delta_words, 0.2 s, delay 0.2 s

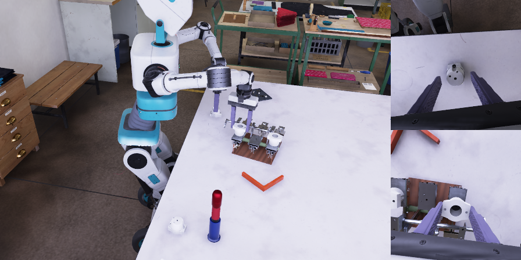R 236 910 1416, 0 100 0, -91 0 42, 63. L 142 984 1742, -1 100 0, 11 0 99, 74. Base. Camera 1041, 1 55 83, 100 -2 0

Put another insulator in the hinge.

R left 1 down 2 away 1 close 10 L down 37 near 1 tipaway 0 B500500500
